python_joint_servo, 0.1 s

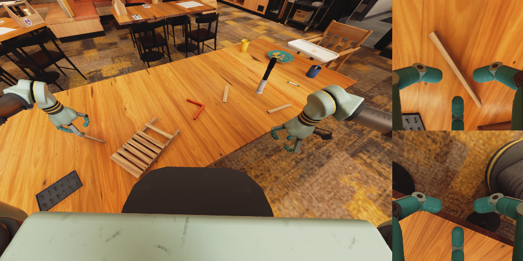R joints 74 71 -82 115 -130 102 73, 406 -379 93, 0 1 -100, -49 87 1, 46, tips 0 -31 133, 27 16 133, -26 16 132. L joints 78 69 -91 67 -116 92 -46, 470 587 60, 0 0 -100, 96 -28 0, 45, tips 0 31 133, 26 -15 132, -27 -15 133. Torso joints 330. Base. Camera 98 2 595, 59 1 -81, 2 -100 0
right.servo_j([1.289, 1.238, -1.438, 2.008, -2.262, 1.787, 1.268])
right.gripper.move(0.046)
right.move_thumb(0.000, -0.031, 0.133)
right.move_index(0.027, 0.016, 0.133)
right.move_middle(-0.026, 0.016, 0.132)
left.servo_j([1.362, 1.202, -1.592, 1.167, -2.033, 1.599, -0.797])
left.gripper.move(0.045)
left.move_thumb(0.000, 0.031, 0.133)
left.move_index(0.026, -0.015, 0.132)
left.move_middle(-0.027, -0.015, 0.133)
torso.move(0.330)
base.move(0.000, 0.000, 0.000)

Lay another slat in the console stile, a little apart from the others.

right.move_thumb(0.000, -0.031, 0.132)
right.move_index(0.026, 0.016, 0.132)
right.move_middle(-0.027, 0.016, 0.132)
left.servo_j([1.287, 1.211, -1.580, 1.240, -2.021, 1.516, -0.697])
left.gripper.move(0.046)
left.move_middle(-0.026, -0.015, 0.133)
base.move(0.000, 0.000, -0.001)
